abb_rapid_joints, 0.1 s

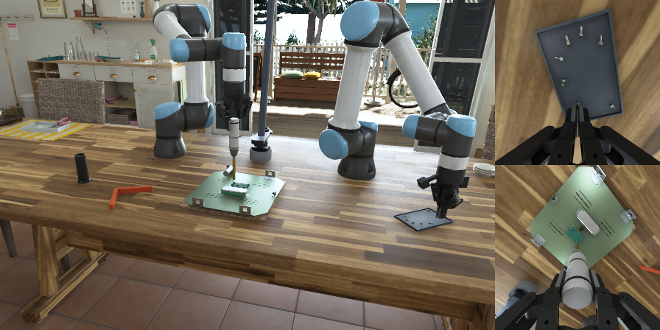R joints 40 -2 107 105 90 -4, 332 -22 1006, 1 -1 -100, 68 -73 1, 35. L joints -56 7 135 142 90 56, 389 672 797, 0 0 -100, -92 -38 0, 2. Camera 1522 347 1338, -90 -24 -37, -26 96 1
T_ROB_R: MoveAbsJ [39.6,-2.1,107.1,104.9,90.2,-3.5], vmax, fine, tool0;
T_ROB_R: g_MoveTo 35.0;
T_ROB_L: MoveAbsJ [-56.3,6.6,135.2,141.9,89.9,56.3], vmax, fine, tool0;
T_ROB_L: g_MoveTo 1.5;

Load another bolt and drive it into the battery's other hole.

T_ROB_R: MoveAbsJ [39.6,-2.1,107.4,105.3,90.2,-3.5], vmax, fine, tool0;
T_ROB_R: g_MoveTo 22.9;
T_ROB_L: g_MoveTo 0.0;
